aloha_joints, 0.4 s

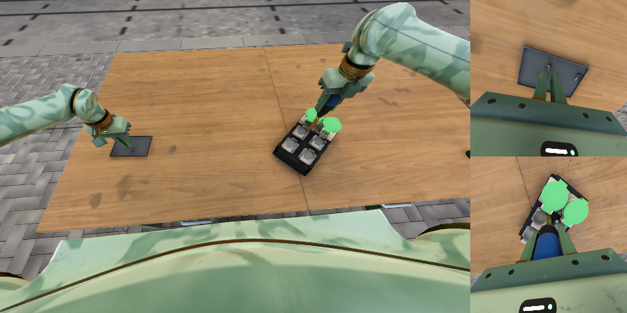R joints 82 61 -74 104 118 -112 79, 484 -327 187, 3 0 -100, 0 -100 0, 36. L joints 79 58 -93 85 -122 82 -173, 499 381 45, 0 -1 -100, -2 100 -1, 9. Torso joints 306. Base. Camera 141 -5 561, 45 -4 -89, -9 -100 0
[1.378, 1.007, -1.631, 1.489, -2.131, 1.435, -3.023, 0.08, 1.432, 1.058, -1.293, 1.818, 2.063, -1.963, 1.378, 0.33, 0.306, 0.000, 0.000, 0.000]

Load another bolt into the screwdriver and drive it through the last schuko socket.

[1.379, 1.005, -1.631, 1.488, -2.131, 1.436, -3.024, 0.09, 1.419, 1.057, -1.292, 1.812, 2.054, -1.949, 1.366, 0.24, 0.305, 0.000, 0.000, 0.000]
